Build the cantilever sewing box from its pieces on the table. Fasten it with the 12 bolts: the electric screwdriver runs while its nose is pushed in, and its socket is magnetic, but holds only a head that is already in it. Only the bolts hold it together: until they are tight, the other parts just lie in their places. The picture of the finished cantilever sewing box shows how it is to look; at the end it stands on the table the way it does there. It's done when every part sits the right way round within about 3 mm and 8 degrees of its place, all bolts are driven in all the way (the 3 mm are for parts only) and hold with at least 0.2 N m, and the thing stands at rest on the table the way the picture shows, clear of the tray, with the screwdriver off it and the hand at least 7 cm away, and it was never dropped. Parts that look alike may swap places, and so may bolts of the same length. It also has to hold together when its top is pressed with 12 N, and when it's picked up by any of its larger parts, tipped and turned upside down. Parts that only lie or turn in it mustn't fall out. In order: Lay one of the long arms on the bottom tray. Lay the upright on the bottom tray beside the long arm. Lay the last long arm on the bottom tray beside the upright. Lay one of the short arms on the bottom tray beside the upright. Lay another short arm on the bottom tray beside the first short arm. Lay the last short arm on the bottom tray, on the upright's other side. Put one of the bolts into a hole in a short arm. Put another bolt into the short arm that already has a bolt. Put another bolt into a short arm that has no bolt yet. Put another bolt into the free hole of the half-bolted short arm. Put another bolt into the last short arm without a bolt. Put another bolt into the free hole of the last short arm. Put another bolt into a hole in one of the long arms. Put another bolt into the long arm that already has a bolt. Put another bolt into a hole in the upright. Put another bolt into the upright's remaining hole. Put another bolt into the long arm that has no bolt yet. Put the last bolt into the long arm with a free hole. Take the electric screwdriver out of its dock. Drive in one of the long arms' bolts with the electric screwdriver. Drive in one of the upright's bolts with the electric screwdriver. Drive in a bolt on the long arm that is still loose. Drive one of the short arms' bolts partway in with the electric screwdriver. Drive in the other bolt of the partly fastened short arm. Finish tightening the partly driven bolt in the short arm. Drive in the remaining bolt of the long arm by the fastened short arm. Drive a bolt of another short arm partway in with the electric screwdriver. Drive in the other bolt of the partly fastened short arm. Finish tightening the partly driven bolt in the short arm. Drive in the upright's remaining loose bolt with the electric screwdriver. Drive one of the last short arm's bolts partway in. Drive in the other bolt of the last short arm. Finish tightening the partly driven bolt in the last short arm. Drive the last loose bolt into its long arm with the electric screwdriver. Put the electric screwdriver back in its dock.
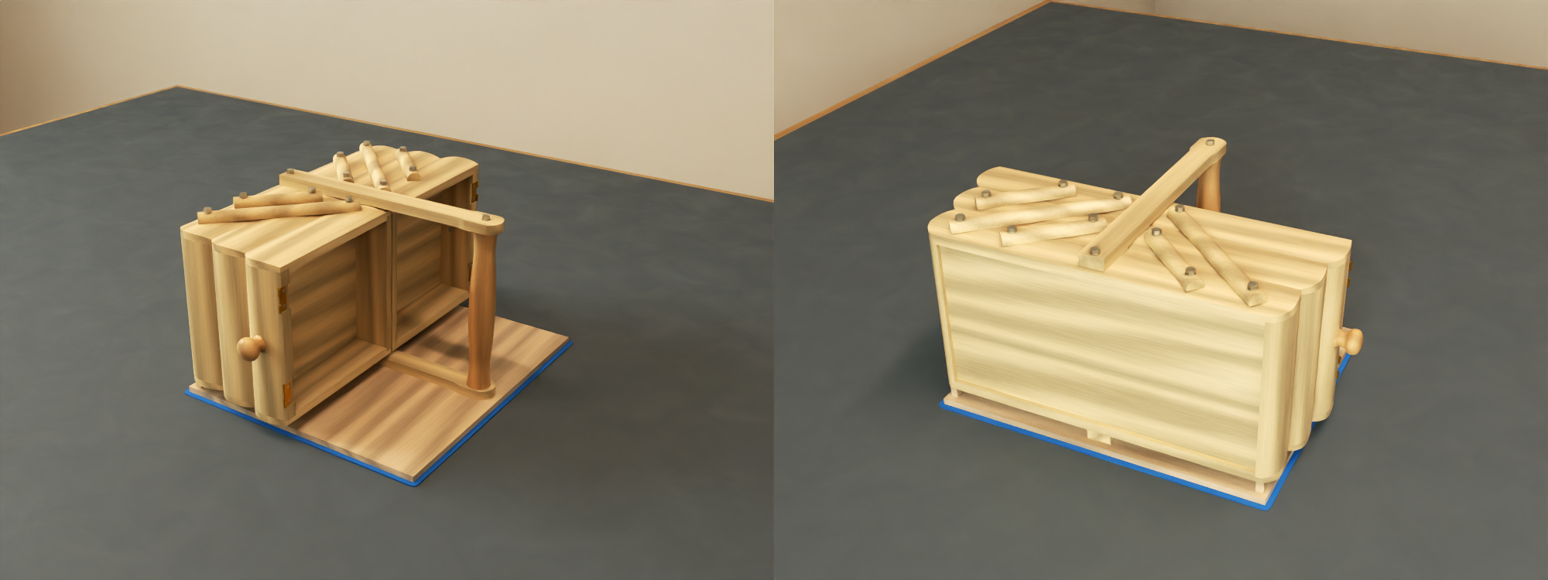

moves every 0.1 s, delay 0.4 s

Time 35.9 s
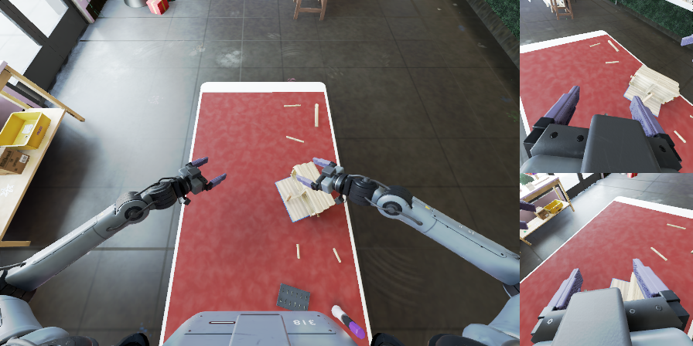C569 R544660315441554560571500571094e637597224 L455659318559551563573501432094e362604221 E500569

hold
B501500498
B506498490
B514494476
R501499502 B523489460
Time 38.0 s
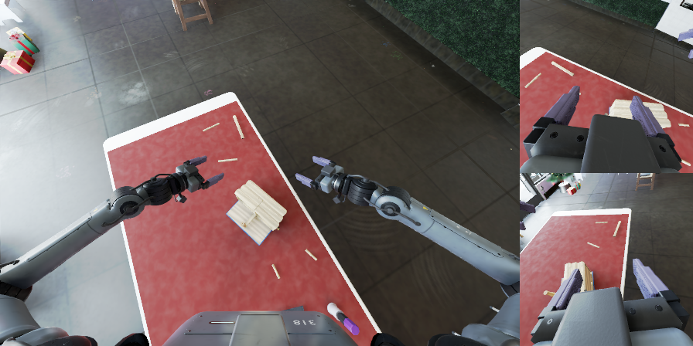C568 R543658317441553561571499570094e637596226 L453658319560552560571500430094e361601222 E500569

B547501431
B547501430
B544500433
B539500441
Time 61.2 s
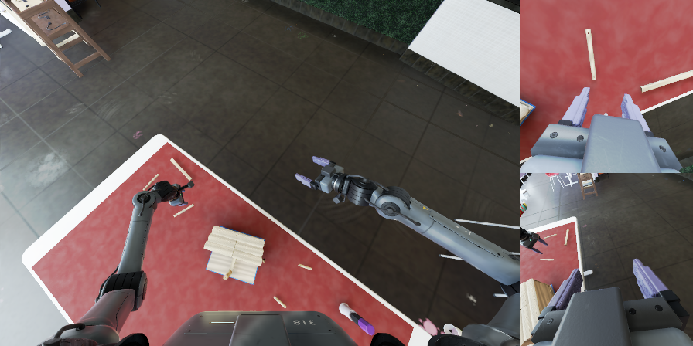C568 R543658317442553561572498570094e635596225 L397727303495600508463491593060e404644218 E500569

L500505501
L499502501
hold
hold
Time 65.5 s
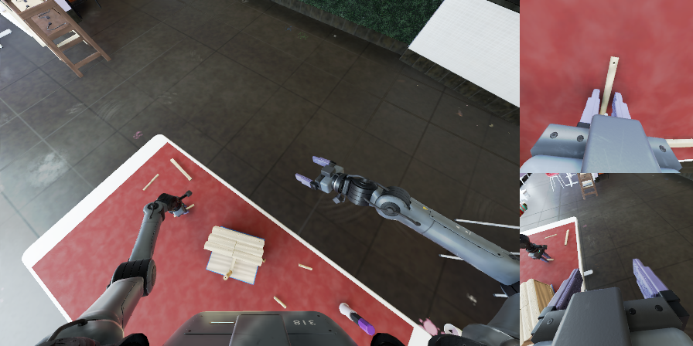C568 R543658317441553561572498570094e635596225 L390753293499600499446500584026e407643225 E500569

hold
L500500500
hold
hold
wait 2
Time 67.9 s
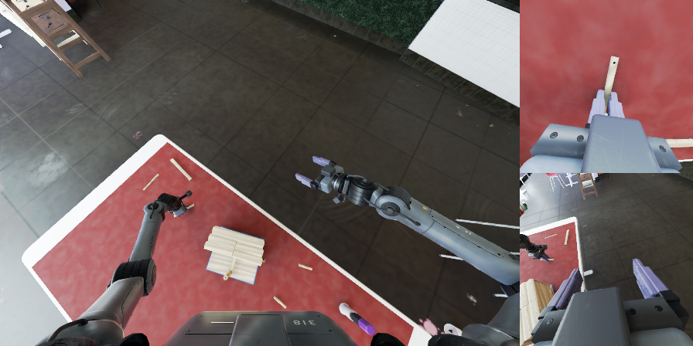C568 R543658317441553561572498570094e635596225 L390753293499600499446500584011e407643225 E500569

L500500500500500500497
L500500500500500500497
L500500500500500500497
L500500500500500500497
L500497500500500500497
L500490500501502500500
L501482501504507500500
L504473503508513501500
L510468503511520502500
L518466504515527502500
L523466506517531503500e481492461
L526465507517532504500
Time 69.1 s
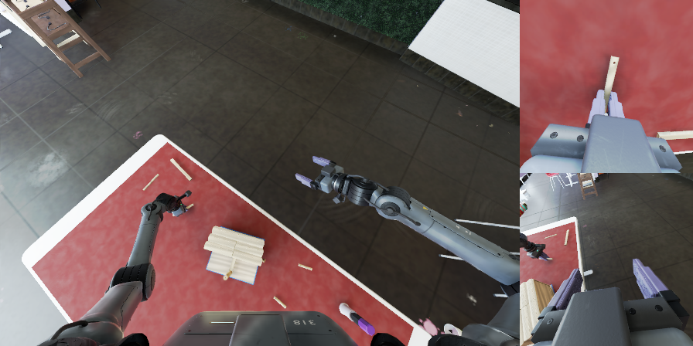C568 R543658317441553561572498570094e635596225 L390749293499600502450498587011e406644221 E500569

L528464509517532504500
L529464510517532505500
L530465509518532506500
L531466507518531506500
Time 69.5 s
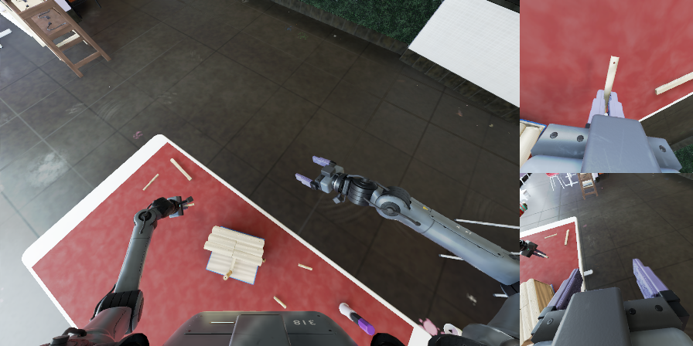C568 R543658317441553561572498570094e635596225 L397734295500597523486477596011e400643203 E500569

L532466506518531507500e478483489
L531465507518531508500
L530465508518531508500
L530465507518530508500
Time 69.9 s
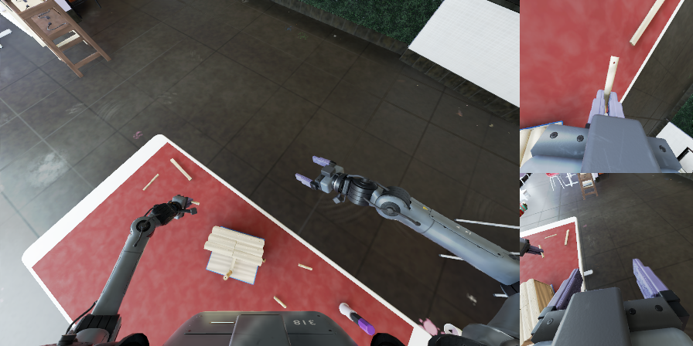C568 R543658317441553561572498570094e635596225 L409719299509589546533454582011e391637193 E500569

L529464507518530508500
L528464506519530508500
L529465505519530508500
L529465505519529508500
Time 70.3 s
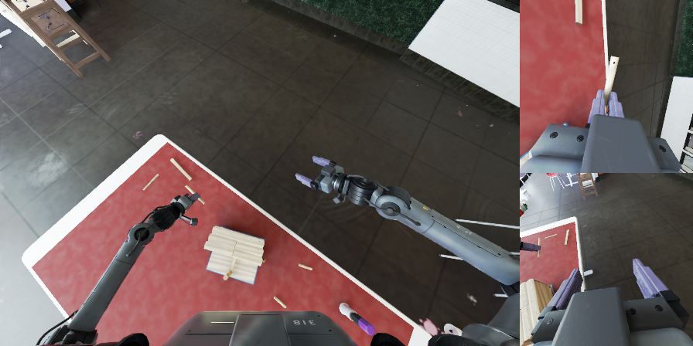C568 R543658317441553561572498570094e635596225 L423703302525576560570443543011e382629190 E500569

L529465505520529507500
L529466504521529507500
L530465503521529506500
L531464502521529505497
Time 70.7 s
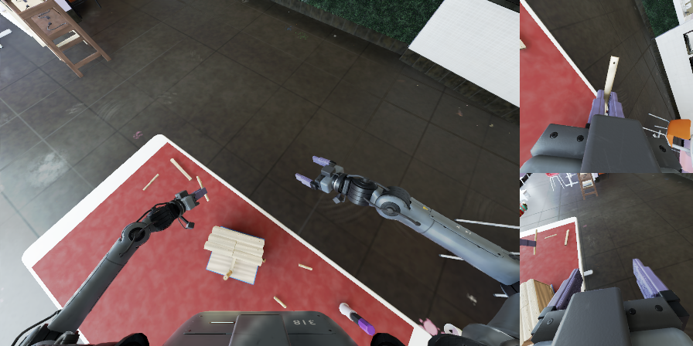C568 R543658317441553561572498570094e635596225 L436687304545562564585448490011e375624193 E500569

L531465501521527505497
L527469500520525504497
L521475500517521502497
L514483500511514501497
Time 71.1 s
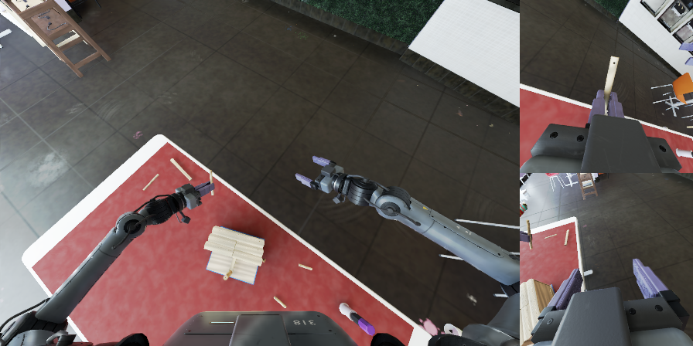C568 R543658317441553561572498570094e635596225 L449672306566549557574469441011e370619201 E500569

L508491500506508501500
L503496500
hold
hold
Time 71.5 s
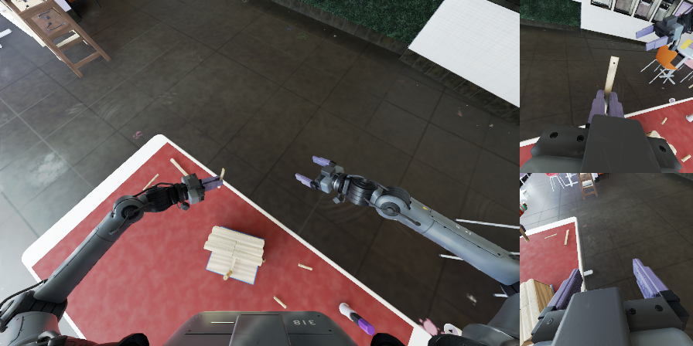C568 R543657317442553561572498570094e635596225 L461658306582538542547495412011e368618211 E500569

hold
hold
hold
hold
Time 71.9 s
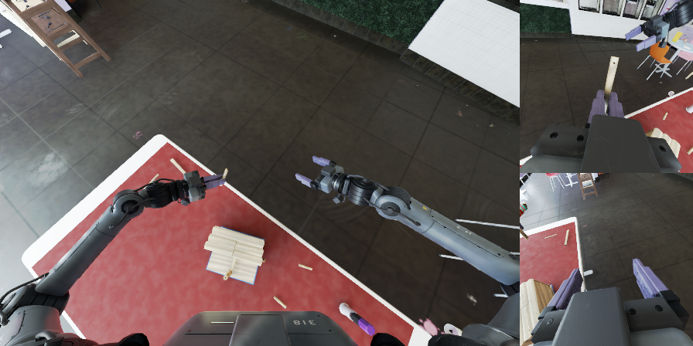C568 R543658317441553561572498570094e635596225 L463655306585537538541500409011e368617214 E500569

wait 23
L497505499501503502500
L494512498502506505500
L490523496503511511500
L486533492505517517500
L483539485506521521497
L482543476507523523497
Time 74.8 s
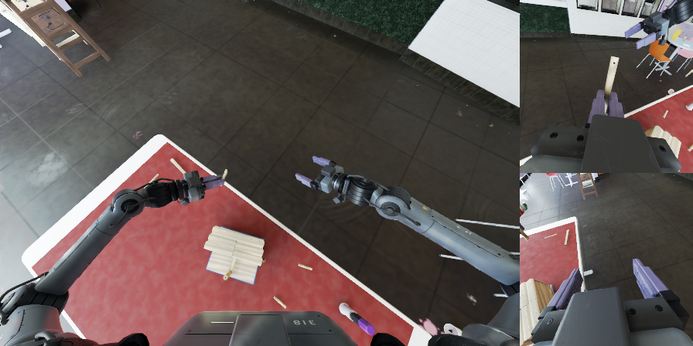C568 R543658317441553561572498570094e635596225 L463657306585538536538502408011e368617215 E500569

L486542467507524524497
L491537461507525524497
L494532458507524524497
L496529456507524524497
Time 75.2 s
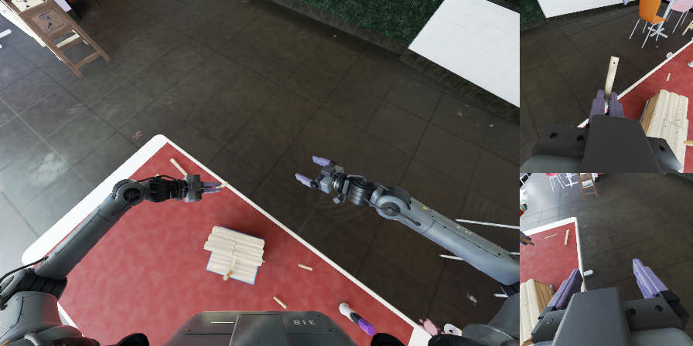C568 R543657317442553561572498570094e635596225 L456672301580558518510517402011e367614223 E500569

L499527456507523523497
L502526457507523523500
L503524457506523524500
L503521459506523524500e521519515
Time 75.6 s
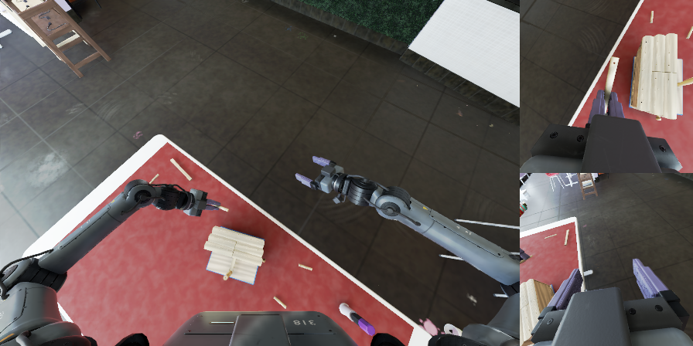C568 R543658317441553561572498570094e635596225 L452688284557582501467524409011e367612227 E500569

L504520465506521521500e522515521
L504521472505518517500e522512523
L502521483504512511500
L501519492502506506500e510507505
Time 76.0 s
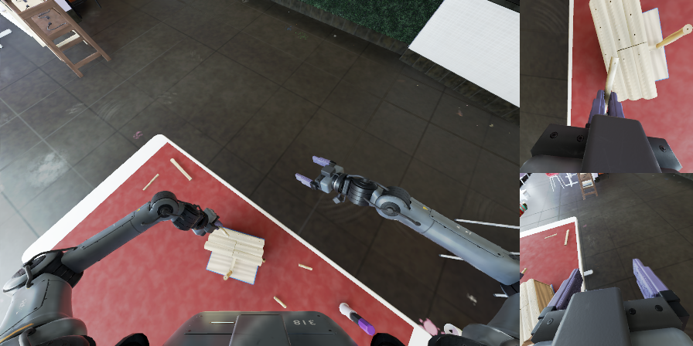C568 R543658317441553561572498570094e635596225 L453699264524597495431514429011e372617231 E500569

L499514496
L499508500
L500504500
L500501500
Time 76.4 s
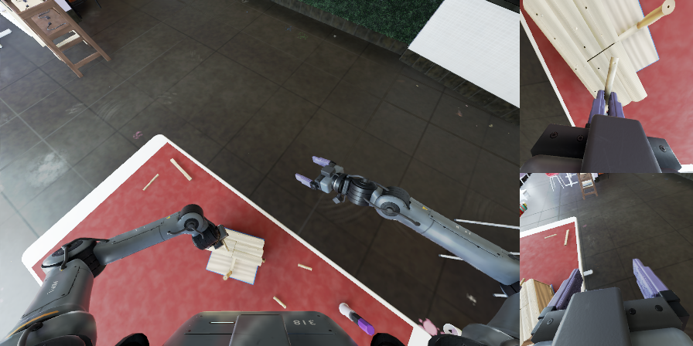C568 R543658317442553561572498570094e635596225 L453709254502600499415502448011e381623238 E500569

hold
hold
hold
hold
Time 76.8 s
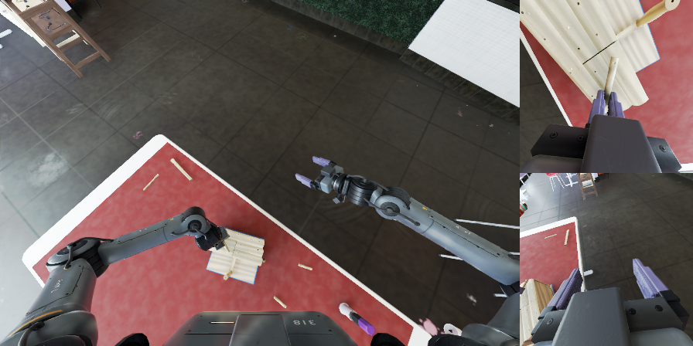C568 R543658317441553561572498570094e635596225 L453712254501600500414501449011e382624238 E500569

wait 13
L500501500
L499504501
L498507501500499500500
L498508501
L499506501
L500503500
hold
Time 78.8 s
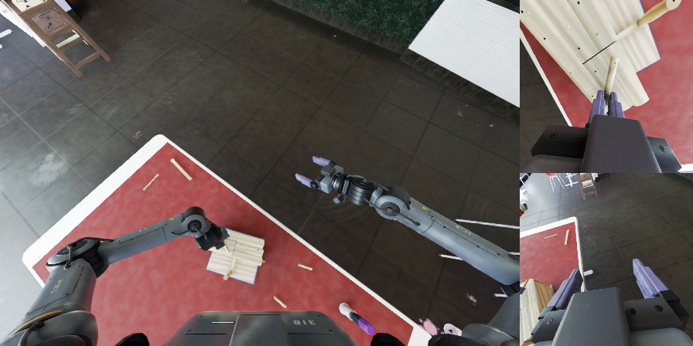C568 R543658317441553561572498570094e635596225 L453713254501600500414501448011e382624238 E500569

hold
hold
hold
hold
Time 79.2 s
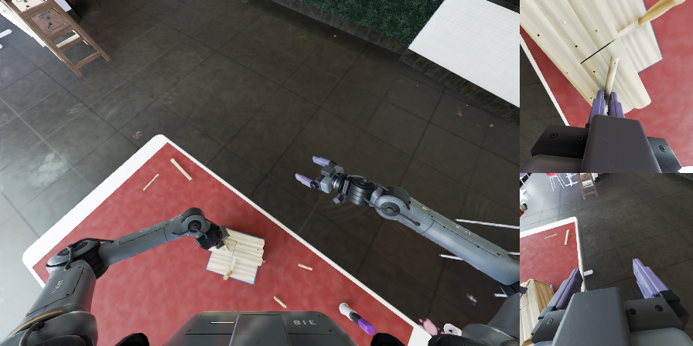C568 R543658317441553561572498570094e635596225 L453715254501600499415501448011e382624237 E500569

hold
hold
L500501501
L501503501
L501503500
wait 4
